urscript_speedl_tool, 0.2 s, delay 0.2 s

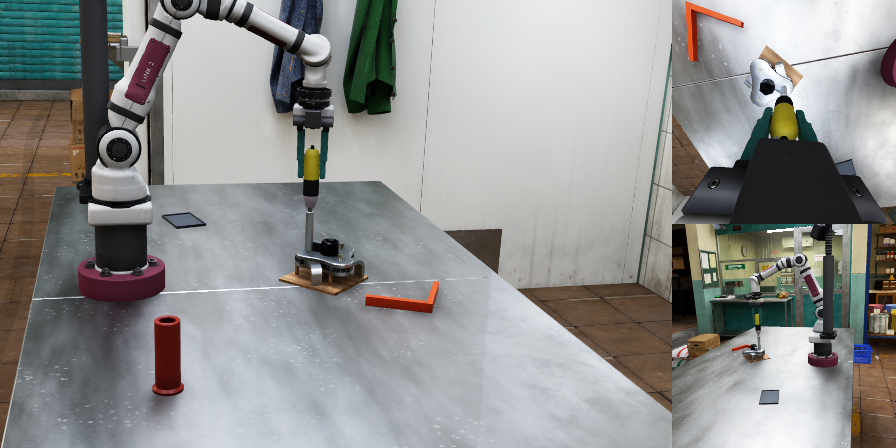R -33 400 1758, 0 100 1, -100 0 1, 33. Camera 1391, 1 28 96, 100 -4 0

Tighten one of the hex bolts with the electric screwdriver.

speedl(in_tool([0.000, 0.000, 0.000, 0.00, 0.00, 0.00]), a=5)
rq_move(255)
